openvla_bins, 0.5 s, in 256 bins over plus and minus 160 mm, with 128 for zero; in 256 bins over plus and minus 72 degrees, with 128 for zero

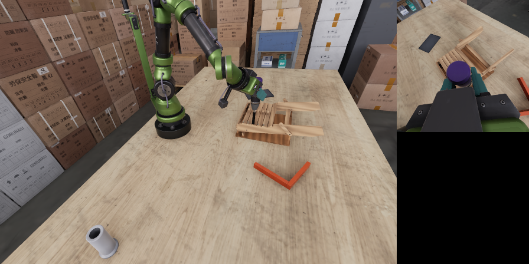R 214 -138 664, 66 19 73, 61 43 -66, 38. Camera 504, -10 -80 -60

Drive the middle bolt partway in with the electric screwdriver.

128 128 128 128 128 128 1
